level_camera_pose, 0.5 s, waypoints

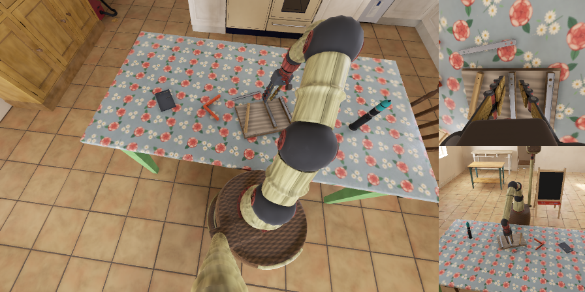R 287 790 655, -18 98 -3, 96 18 22, 34. Base. Camera 1623, 0 92 40, 100 0 0
R572698414482598497596518522034 B500500500

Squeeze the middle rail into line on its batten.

R571699414482598497596518522028
